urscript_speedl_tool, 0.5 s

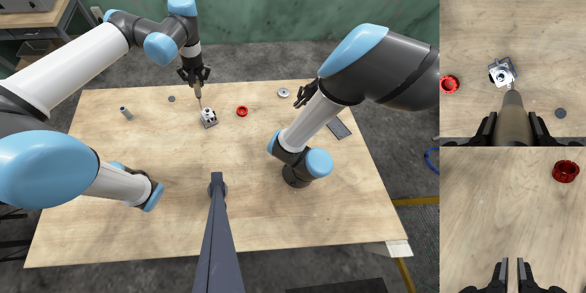R 437 731 558, -50 82 -27, -44 3 90, 10. L -103 538 526, 0 100 0, -100 0 -6, 37. Camera 839, 0 92 38, 100 0 0

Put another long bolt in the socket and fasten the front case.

speedl(in_tool([-0.160, -0.127, -0.045, -0.05, -0.55, 0.04]), a=5) # right
rq_move(215) # right
speedl(in_tool([0.000, 0.000, 0.000, 0.00, 0.00, 0.00]), a=5) # left
rq_move(172) # left
